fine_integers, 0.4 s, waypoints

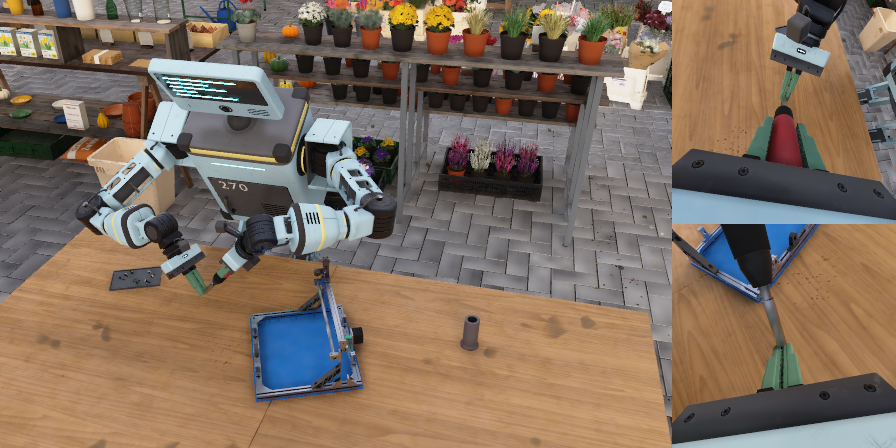R 452 -12 68, 20 59 -78, 94 -34 -1, 2. L 488 93 187, -21 -61 -76, -96 26 5, 31. Base. Camera 1747 778 1190, -81 -25 -53, -28 96 -2
45223,-1236,6757,-21606,-15192,-7553,192,48836,9332,18744,15458,-19722,5052,3131,0,0,0

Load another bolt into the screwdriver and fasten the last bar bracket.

45221,-1237,6756,-21608,-15172,-7571,1692,48806,9331,18812,15426,-19742,4956,0,2,-2,0
